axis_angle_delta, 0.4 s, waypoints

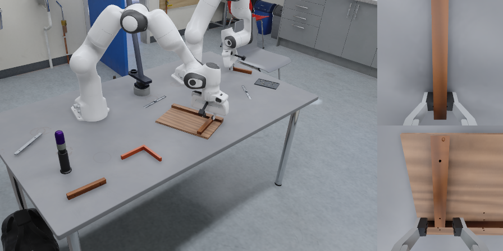R 521 55 60, 1 0 -100, -94 -35 -1, 38. L 98 717 16, 24 11 -96, 40 -92 0, 16. Camera 1582 -1089 986, -61 58 -54, 67 74 4

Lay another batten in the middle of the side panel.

right position: 0.0 -0.1 0.1; rotation: -0.27 0.20 0.94 1.0; gripper: 4.6
left position: 0.0 0.0 0.2; rotation: -0.30 0.41 -0.86 0.1; gripper: 0.0
